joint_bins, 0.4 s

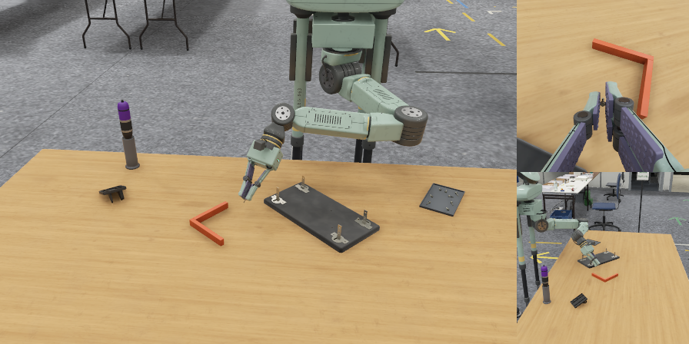R joints -36 83 90 129 -42 -74 103, 714 -265 68, 64 -36 -68, -39 -91 11, 6. Torso joints 595. Base. Camera 1841 -113 788, -86 -9 -50, -10 99 -1

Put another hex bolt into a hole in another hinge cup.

131 114 100 109 88 97 75 0 128 128 128 128
